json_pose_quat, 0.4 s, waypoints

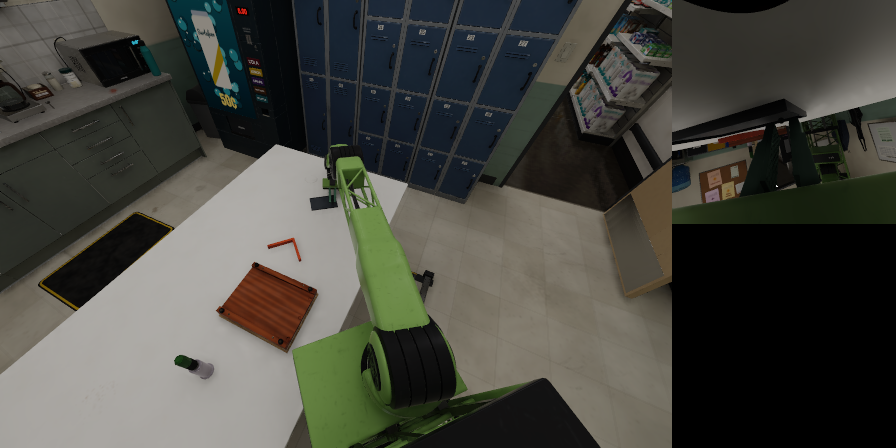R 916 -124 14, -81 28 -51, -33 -94 0, 15. Base. Head -19 50. Camera 13 169 964, 61 -21 -77, -33 -94 0
{"arm": {"position": [0.916, -0.124, 0.014], "rotation": [0.084, -0.857, 0.144, 0.488], "gripper": 0.015}, "base": [0.000, 0.000, 0.000], "head": [-0.335, 0.872]}

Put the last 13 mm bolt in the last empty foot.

{"arm": {"position": [0.916, -0.123, 0.009], "rotation": [0.084, -0.857, 0.144, 0.487]}, "head": [-0.333, 0.872]}
